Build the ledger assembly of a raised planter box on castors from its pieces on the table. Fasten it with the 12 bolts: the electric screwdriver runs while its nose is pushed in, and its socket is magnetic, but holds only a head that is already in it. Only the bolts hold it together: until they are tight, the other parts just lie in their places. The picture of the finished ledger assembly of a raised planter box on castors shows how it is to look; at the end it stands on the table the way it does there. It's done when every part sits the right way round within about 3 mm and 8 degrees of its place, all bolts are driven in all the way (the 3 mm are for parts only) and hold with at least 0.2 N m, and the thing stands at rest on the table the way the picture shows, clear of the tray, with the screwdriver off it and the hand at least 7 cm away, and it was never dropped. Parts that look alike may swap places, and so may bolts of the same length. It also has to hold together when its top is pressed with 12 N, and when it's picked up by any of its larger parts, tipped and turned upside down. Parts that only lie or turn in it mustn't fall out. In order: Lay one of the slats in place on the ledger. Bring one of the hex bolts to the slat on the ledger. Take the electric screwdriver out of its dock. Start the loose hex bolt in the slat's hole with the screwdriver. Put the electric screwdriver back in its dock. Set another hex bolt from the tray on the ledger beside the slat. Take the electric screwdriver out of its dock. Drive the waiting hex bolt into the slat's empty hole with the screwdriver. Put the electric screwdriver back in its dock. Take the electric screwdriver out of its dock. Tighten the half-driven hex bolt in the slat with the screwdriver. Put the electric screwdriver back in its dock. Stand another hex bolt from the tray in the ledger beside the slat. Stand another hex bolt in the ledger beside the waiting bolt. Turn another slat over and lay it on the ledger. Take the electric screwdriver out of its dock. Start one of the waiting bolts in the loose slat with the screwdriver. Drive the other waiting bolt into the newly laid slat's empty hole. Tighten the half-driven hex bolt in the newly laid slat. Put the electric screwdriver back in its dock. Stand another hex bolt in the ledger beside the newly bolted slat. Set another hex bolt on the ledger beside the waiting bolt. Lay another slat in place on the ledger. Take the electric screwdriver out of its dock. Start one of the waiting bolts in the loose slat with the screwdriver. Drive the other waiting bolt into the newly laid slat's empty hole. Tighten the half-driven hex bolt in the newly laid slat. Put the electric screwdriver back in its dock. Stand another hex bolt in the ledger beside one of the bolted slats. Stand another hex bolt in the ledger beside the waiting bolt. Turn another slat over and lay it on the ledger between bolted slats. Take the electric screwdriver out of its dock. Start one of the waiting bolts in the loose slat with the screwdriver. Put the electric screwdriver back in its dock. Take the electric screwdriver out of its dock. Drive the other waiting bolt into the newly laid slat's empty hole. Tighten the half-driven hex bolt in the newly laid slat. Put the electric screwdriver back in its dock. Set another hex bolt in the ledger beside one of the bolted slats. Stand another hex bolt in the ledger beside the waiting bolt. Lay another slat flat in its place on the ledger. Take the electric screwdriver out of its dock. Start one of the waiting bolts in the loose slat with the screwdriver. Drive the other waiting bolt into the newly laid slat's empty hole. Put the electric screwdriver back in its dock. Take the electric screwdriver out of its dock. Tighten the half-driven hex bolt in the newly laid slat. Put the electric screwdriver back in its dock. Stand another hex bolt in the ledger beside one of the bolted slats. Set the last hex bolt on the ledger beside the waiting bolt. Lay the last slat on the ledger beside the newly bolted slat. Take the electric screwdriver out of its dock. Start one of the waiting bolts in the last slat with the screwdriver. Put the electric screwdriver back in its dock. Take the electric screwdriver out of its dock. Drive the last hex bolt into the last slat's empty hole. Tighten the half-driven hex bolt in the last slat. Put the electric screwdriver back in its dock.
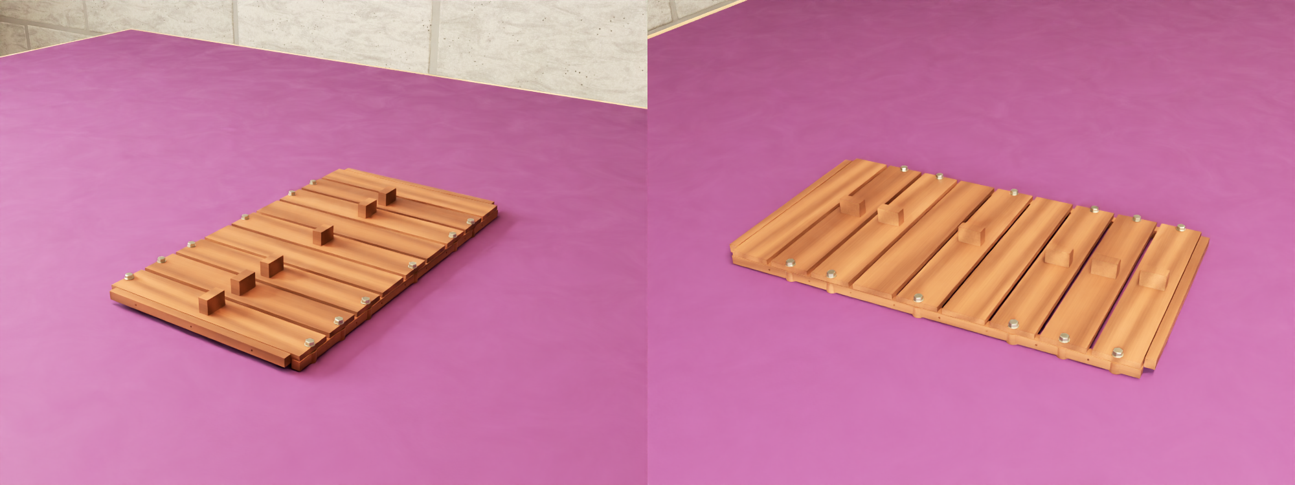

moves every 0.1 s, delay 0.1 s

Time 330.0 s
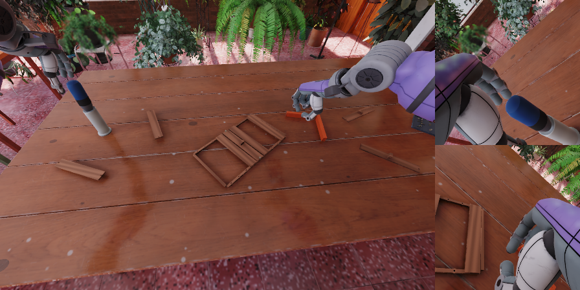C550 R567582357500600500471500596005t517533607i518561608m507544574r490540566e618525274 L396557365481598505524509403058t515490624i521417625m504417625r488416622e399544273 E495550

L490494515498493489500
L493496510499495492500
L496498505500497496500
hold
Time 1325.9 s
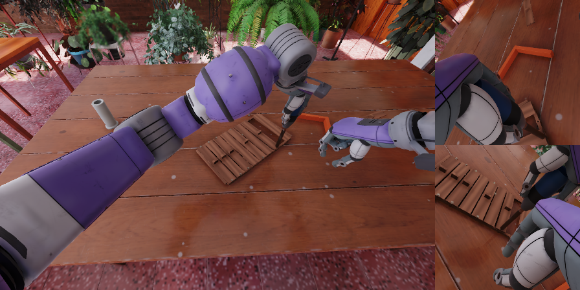C550 R572581316500600500447500585009t515530624i515564625m507544574r490540566e620551233 L554577348497600499426497433027t516473624i521430625m505431624r488434622e472555308 E513550

L499498499
hold
L500499499
L500499499
hold
L500499499
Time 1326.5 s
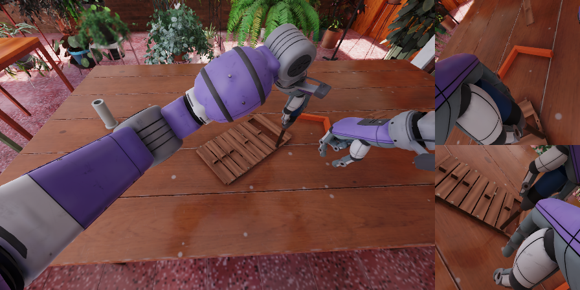C550 R572581316500600500447500585009t515530624i515564625m507544574r490540566e620551233 L554577347497600499426497433027t516473624i521430625m505431624r488434622e472555308 E513550

L500500499
L500501500
L500502500
L500499500m500509497
hold
L500499500
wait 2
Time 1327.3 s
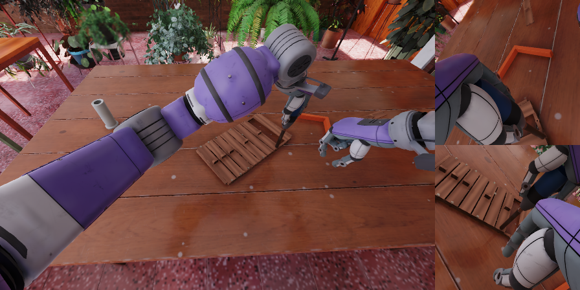C550 R572581316500600500447500585009t515530624i515564625m507544574r490540566e620551233 L554577347497600498426497433027t516473624i521430625m504431624r488434622e472555308 E513550

hold
hold
hold
hold
L500498500
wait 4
L501499500
L501500500
L500501500
L500502500
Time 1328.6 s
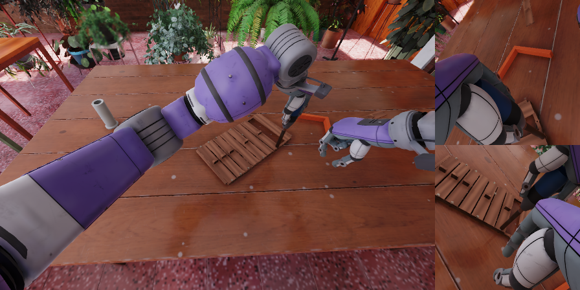C550 R572581316500600500447500585009t515530624i515564625m507544574r490540566e620551233 L554577347497600499426497433027t516473624i521430625m504431624r488434622e472555308 E513550

hold
L500499500
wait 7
L500501500
L500502500
L500504500
L500505500
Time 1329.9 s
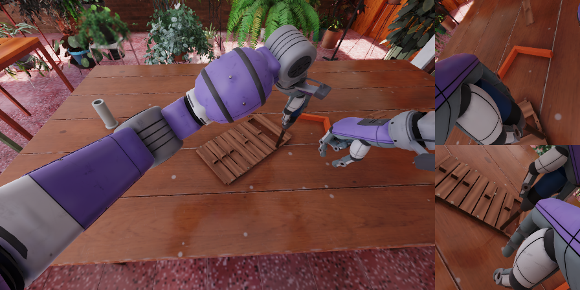C550 R572580316500600501447500585009t515530624i515564625m507544574r490540566e620551233 L554577347497600499426497433027t516473624i521431625m504431624r488434622e472555308 E513550

hold
L499504500
L499505500
hold
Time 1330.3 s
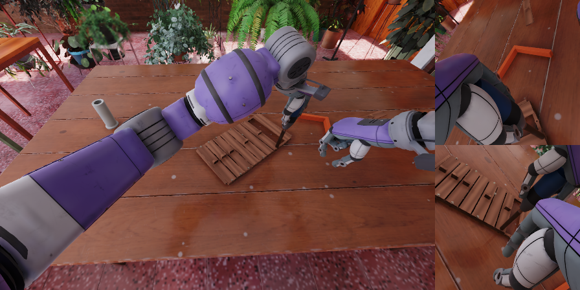C550 R572581316500600501447500585009t515530624i515564625m507544574r490540566e620551233 L554578347497600499426497433027t516473624i521431625m504431624r488434622e472555308 E513550

hold
L500505500
hold
hold
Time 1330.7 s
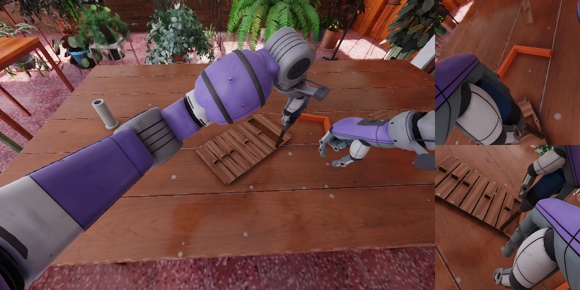C550 R572581316500600501447500585009t515530624i515564625m507544574r490540566e620551233 L554578348497600499426497433027t516473624i521431625m504431624r488434622e472555308 E513550

hold
hold
Le507512492
hold
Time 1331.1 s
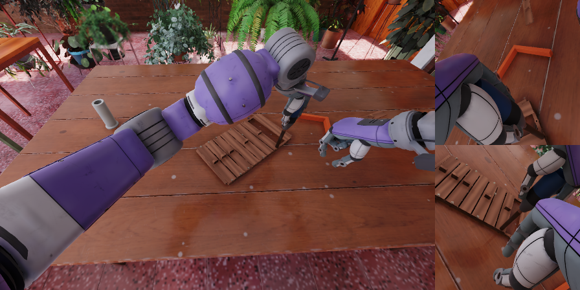C550 R572580316500600501447500585009t515530624i515564625m507544574r490540566e620551233 L554578348497600499426497432027t516473624i521431625m504431624r488434622e472555308 E513550

hold
L500502500
L500500500
L495499501498500496500
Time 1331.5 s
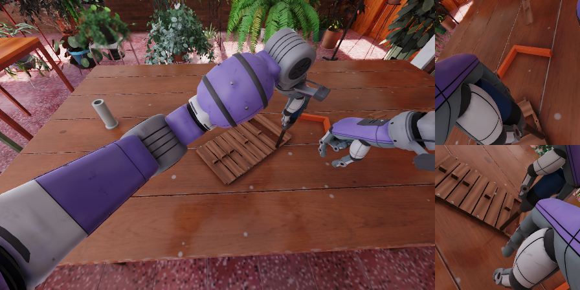C550 R572581316500600501447500585009t515530624i515564625m507544574r490540566e620551233 L554578347497600499426497432027t516473624i521431625m504431624r488434622e474558306 E513550

L488501503497500491500
L482502505495501486500
L479504507494501483500e467519495
L478506508494500482500e462517495
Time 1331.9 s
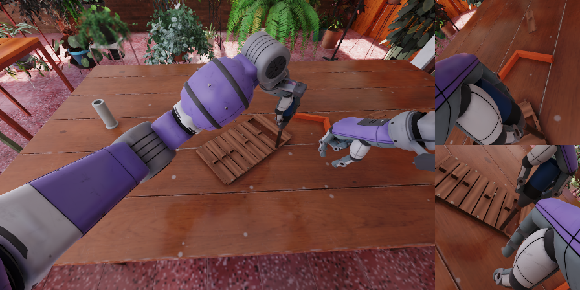C550 R572581316500600501447499585009t515530624i515564625m507544574r490540566e620551233 L551578348508600495426503433027t516473624i521431625m504431624r488434622e467562306 E513550

L478507508494500482500t501472490
L479508507494500484500
L482509505495500485500
L488505504497500490500
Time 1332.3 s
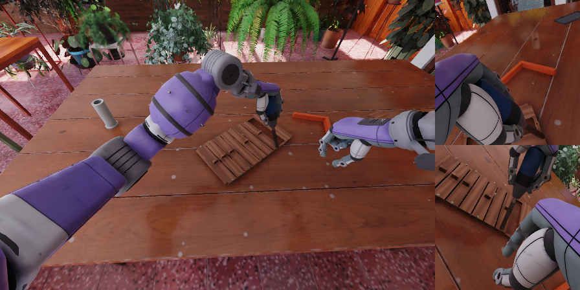C550 R572580316500600501447500585009t515530624i515564625m507544574r490540566e620551233 L541580351536592486429517432027t516473624i521431625m504431624r488434622e453569302 E513550

L495499502t502472489
L505491499501500503500
L512486496503500509500
L518483496504500514500
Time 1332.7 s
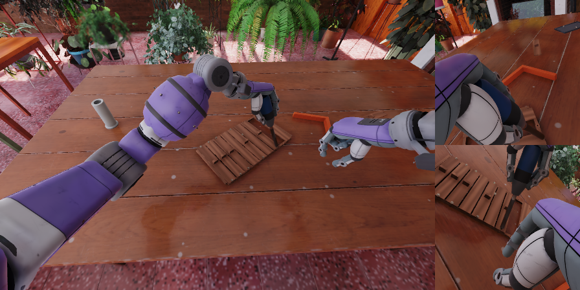C550 R572580316500600500447500585009t515530624i515564625m507544574r490540566e620551233 L540579352540591485429520432027t516473624i521431625m504431624r488434622e451571300 E513550

L522481497505500517500
L523483496506500518500
L522489494506500518500
L520494494506499517500
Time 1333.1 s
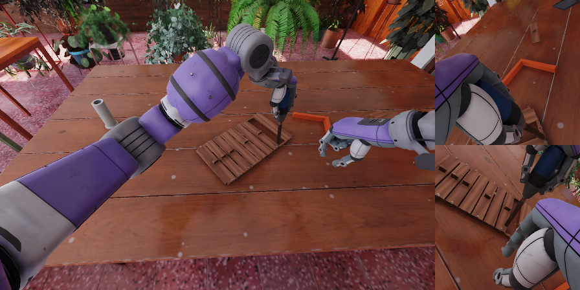C550 R572580316500600500447500585009t515530624i515564625m507544574r490540566e620551233 L549573350514599492426506433027t516473624i521431625m504431624r488434622e462561307 E513550

L517497494505500514500
L512497496504500510500
L505498498
hold
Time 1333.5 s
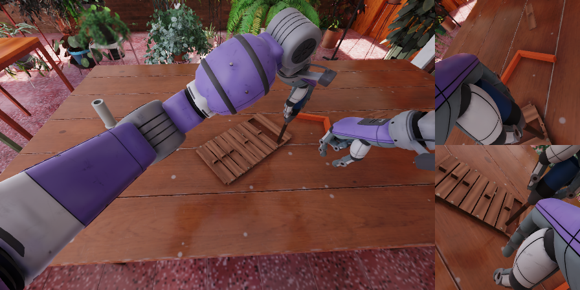C550 R572580316500600500447500585009t515530624i515564625m507544574r490540566e620551233 L554572349497600498426497433027t516473624i521431625m504431624r488434622e473552309 E513550

hold
hold
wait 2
L497497502
L492494505e493495504
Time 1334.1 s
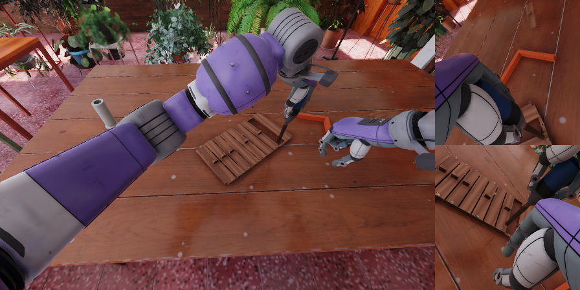C550 R572580316500600501447500585009t515530624i515564625m507544574r490540566e620551233 L554572348496600499426496433027t516473624i521431625m504431624r488434622e474552309 E513550

L484494510
L474499515499500499500
L467503518i498517495
L463504520
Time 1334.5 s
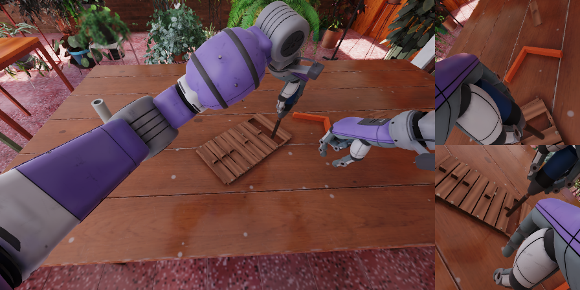C550 R572580316500600501447500585009t515530624i515564625m507544574r490540566e620551233 L548570352497600498426497433027t516473624i521431625m504431624r488434622e468552310 E513550

L464502519499500499500
L465502517
L471501515
L478500513
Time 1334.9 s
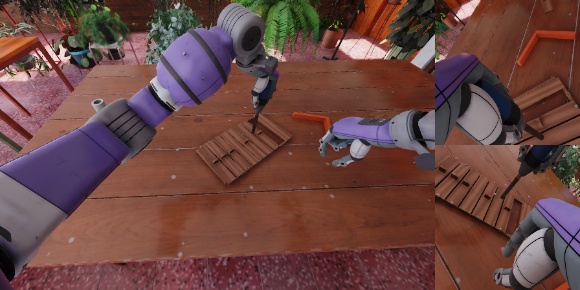C550 R572580316500600501447499585009t515530624i515564625m507544574r490540566e620551233 L533572360498600497426497433027t516473624i520431625m504431624r488434622e457553311 E513550

L487499508
hold
L499499500
hold
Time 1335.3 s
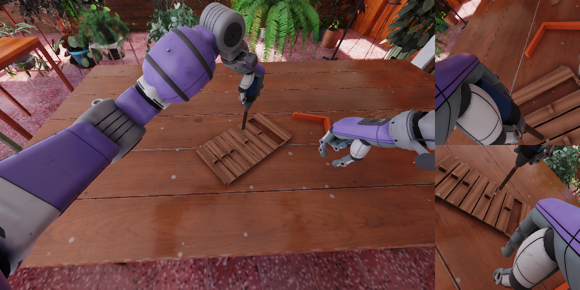C550 R572580316500600500447500585009t515530624i515564625m507544574r490540566e620551233 L526572364498600497426497433027t516473624i520431625m504431624r488434622e453553311 E513550

hold
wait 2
L500501499
L500503499
L500504499
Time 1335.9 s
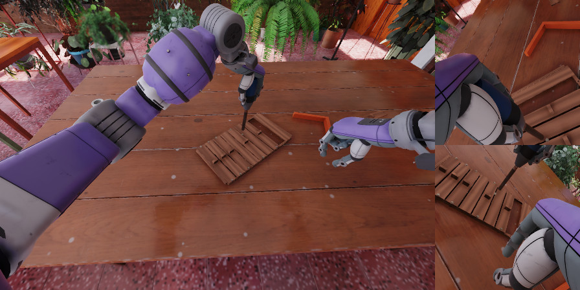C550 R572580316500600500447500585009t515530624i515564625m507544574r490540566e620551233 L526573364498600497426497433027t516473624i520431625m504431624r488434622e453554311 E513550

L500504498
L500504498
L499503498
L500503498
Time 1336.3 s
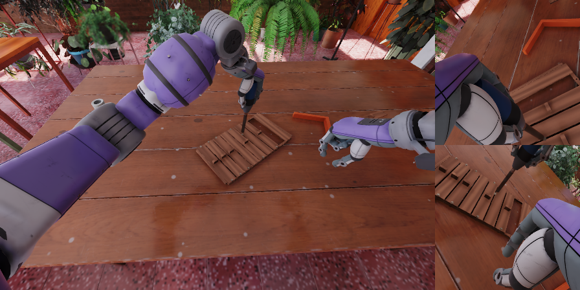C550 R572580316500600500447500585009t515530624i515564625m507544574r490540566e620551233 L526575363498600497426496433027t516473624i520431625m504431624r488434622e452555310 E513550

L500503499
L500503499
L500503500
L500504500
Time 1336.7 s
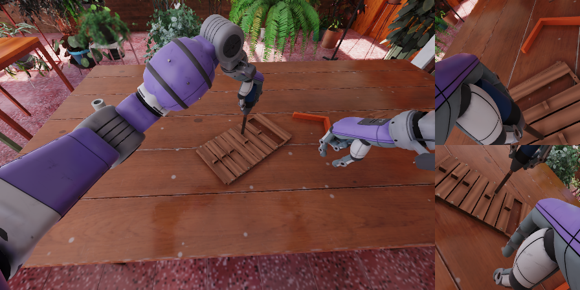C550 R572580316500600500447500585009t515530624i515564625m507544574r490540566e620551233 L526577363498600497426496433027t516473624i520431625m504431624r488434622e452556310 E513550

L500504500
L500499500i500516496
hold
L500499500
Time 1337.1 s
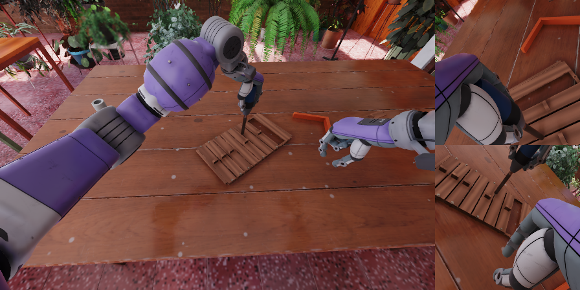C550 R572580316500600501447500585009t515530624i515564625m507544574r490540566e620551233 L526577363498600497426497433027t516473624i520430625m504431624r488434622e452556310 E513550

Lt501472489
Li499517495
hold
hold
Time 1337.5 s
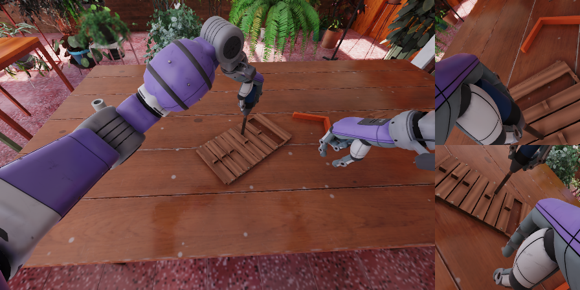C550 R572580316500600500447500585009t515530624i515564625m507544574r490540566e620551233 L526577363498600497426496433027t515473624i520431625m504431624r488434622e452556310 E513550

hold
L500500499
L500502499
L500504500
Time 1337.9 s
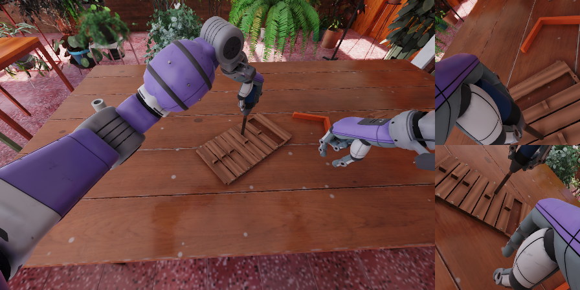C550 R572580316500600501447500585009t515530624i515564625m507544574r490540566e620551233 L526578363498600497426497433027t515473624i520431625m504431624r488434622e452557309 E513550

L499506500
L499505501
L500504501
L500503500
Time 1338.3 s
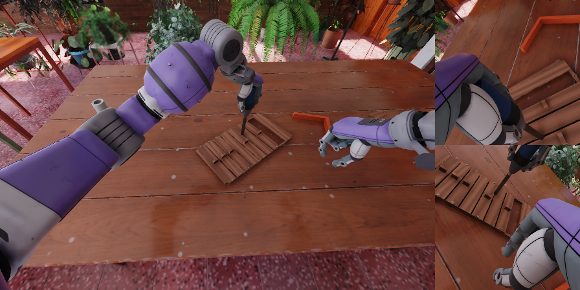C550 R572580316500600501447500585009t515530624i515564625m507544574r490540566e620551233 L526578363498600497426497433027t515473624i520431625m504431624r488434622e452557309 E513550

hold
hold
L500504499
L500501500499500500500
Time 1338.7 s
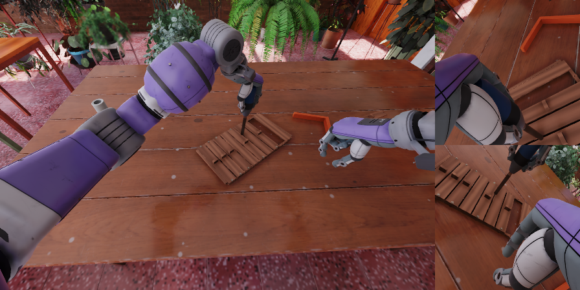C550 R572580316500600501447500585009t515530624i515564625m507544574r490540566e620551233 L526578363498600497426497433027t515473624i520431625m504431624r488434622e452557309 E513550

L500498501
L500496501
L500494500
L500490500
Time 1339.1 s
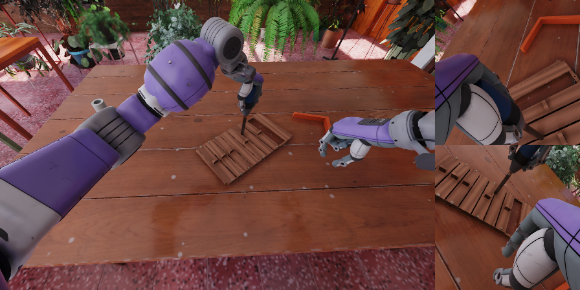C550 R572580316500600500447500585009t515530624i515564625m507544574r490540566e620551233 L526578363498600496426496433027t515473624i520431625m504431624r488434622e452557309 E513550

L500488501
L501489502
L501490502
L500492501
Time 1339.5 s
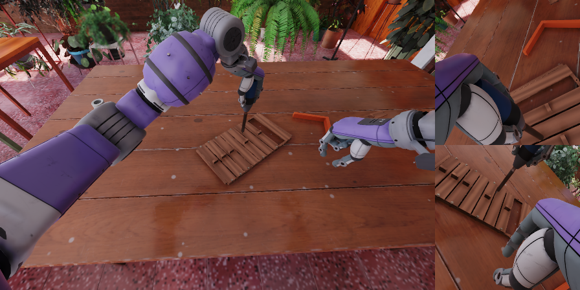C550 R572580316500600501447500585009t515530624i515564625m507544574r490540566e620551233 L526574363498600496426496433027t515473624i520431625m504431624r488434622e453555310 E513550

L500496500
hold
hold
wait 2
L500498500
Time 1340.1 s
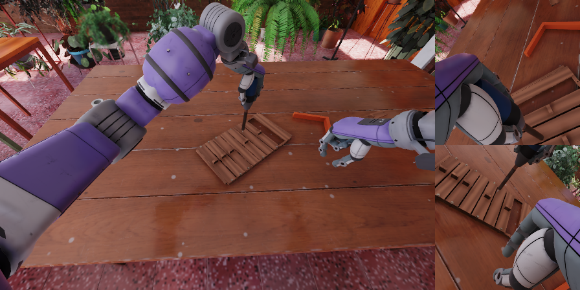C550 R572580316500600500447500585009t515530624i515564625m507544574r490540566e620551233 L526572364498600496426496433027t515473624i520431625m504431624r488434622e453554311 E513550

L501496506
L502493514
L505494526
L506497536501500499500
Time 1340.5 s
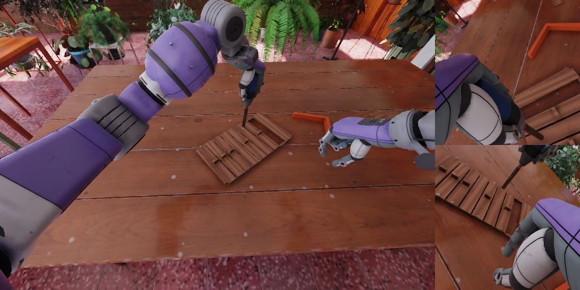C550 R572580316500600500447500585009t515530624i515564625m507544574r490540566e620551233 L527571368498600496426496433027t515473624i520431625m504431624r488434622e455552312 E513550

L506499534
L504500527
L502499515
L501499506
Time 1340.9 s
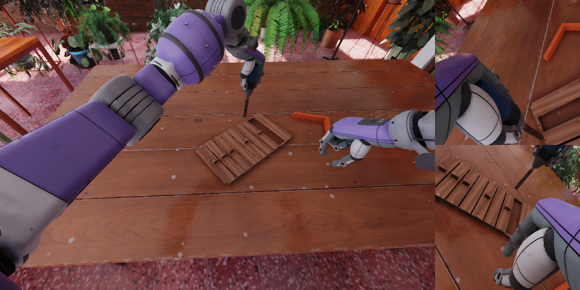C550 R572580316500600500447500585009t515530624i515564625m507544574r490540566e620551233 L529571381499600496426497433027t515473624i520431625m504431624r488434622e464544314 E513550

hold
hold
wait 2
L500500499
L500502498
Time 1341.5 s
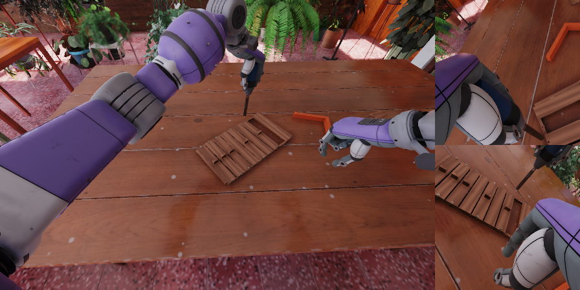C550 R572580316500600500447500585009t515530624i515564625m507544574r490540566e620551233 L529571382499600497426497433027t515473624i520431625m504431624r488434622e465543314 E513550

L500503497
L499503497
L499503498
L499504498
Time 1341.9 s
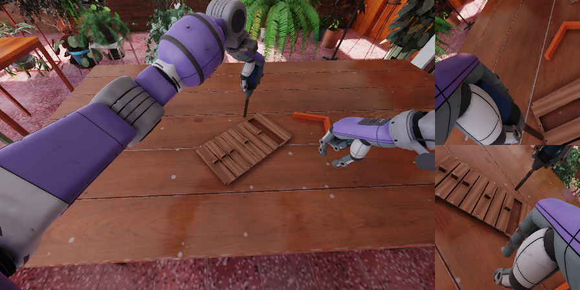C550 R572580316500600500447500585009t515530624i515564625m507544574r490540566e620551233 L529573381499600497426497433027t515473624i520431625m504431624r488434622e464545313 E513550

L499504498i500516496
L499504499
L500504499
L500504499t503472489
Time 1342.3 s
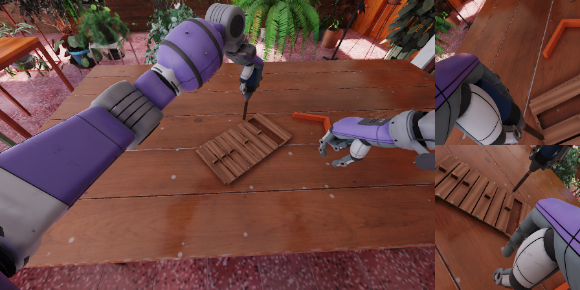C550 R572580316500600500447500585009t515530624i515564625m507544574r490540566e620551233 L528575380499600497426497433027t515473624i521431625m504431624r488434622e463546313 E513550

L500504500
L500504500
L500503499
L500499500
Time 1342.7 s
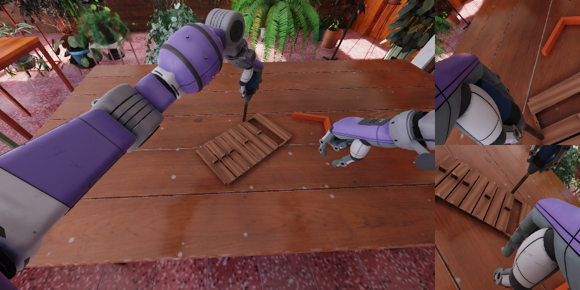C550 R572580316500600500447500585009t515530624i515564625m507544574r490540566e620551233 L528577380499600497426498433027t515473624i521431625m504431624r488434622e463547313 E513550

hold
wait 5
Li499516495
L500498499
hold
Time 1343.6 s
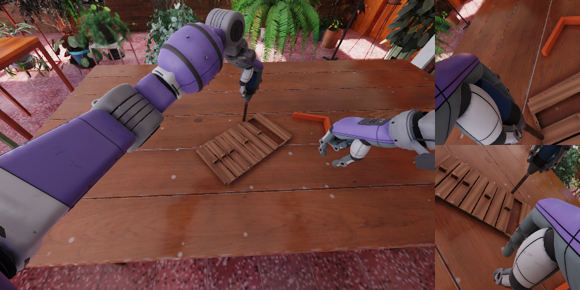C550 R572580316500600500447500585009t515530624i515564625m507544574r490540566e620551233 L528577380499600497426497433027t516473624i521431625m504431624r488434622e463547313 E513550

L499498500
hold
hold
hold
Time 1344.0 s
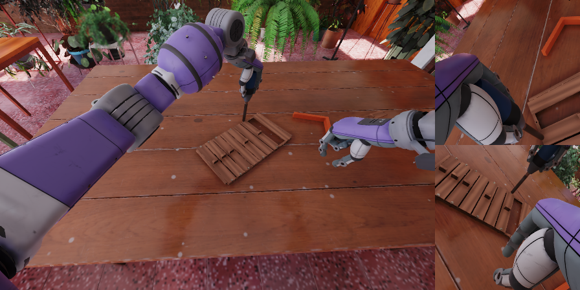C550 R572580316500600500447500585009t515530624i515564625m507544574r490540566e620551233 L528576380499600497426497433027t516473624i521431625m504431624r488434622e463547313 E513550

L500499500
L500500500
L500501500
L500502500
hold
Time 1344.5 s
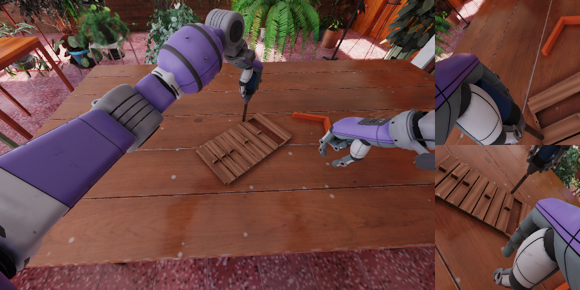C550 R572580316500600500447500585009t515530624i515564625m507544574r490540566e620551233 L528577380499600497426497433027t516473624i521431625m504431624r488434622e463547313 E513550

L500499500
hold
hold
hold
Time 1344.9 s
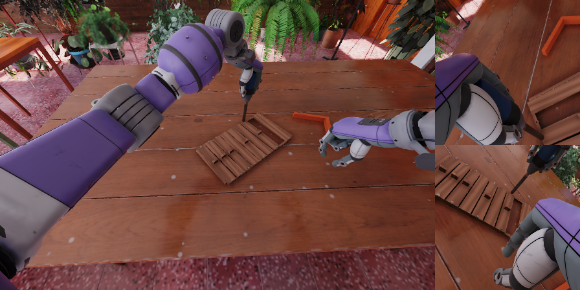C550 R572580316500600500447500585009t515530624i515564625m507544574r490540566e620551233 L528577380499600497426497433027t516473624i521431625m504431624r488434622e463547313 E513550

hold
hold
hold
hold
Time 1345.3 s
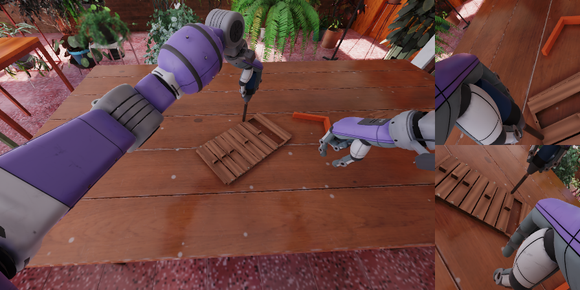C550 R572580316500600500447500585009t515530624i515564625m507544574r490540566e620551233 L528577380499600497426497433027t516473624i521431625m504431624r488434622e463547313 E513550

L500501500
L500503499
L500505499
hold
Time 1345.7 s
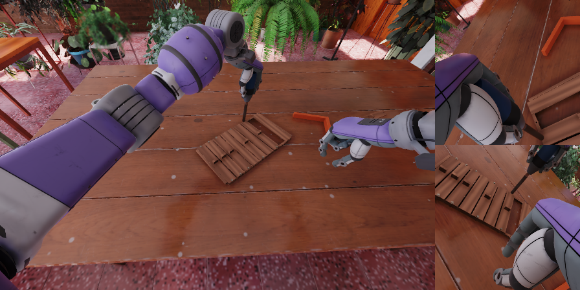C550 R572580316500600501447500585009t515530624i515564625m507544574r490540566e620551233 L528577380499600497426498433027t516473624i521431625m504431624r488434622e463548313 E513550

L500505500
L500505500499500500500
hold
L499505500
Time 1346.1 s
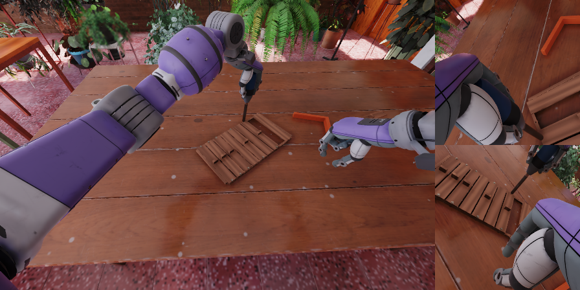C550 R572580316500600501447500585009t515530624i515564625m507544574r490540566e620551233 L528578380499600497426498433027t516473624i521431625m504431624r488434622e463548313 E513550

hold
hold
L500505500
hold
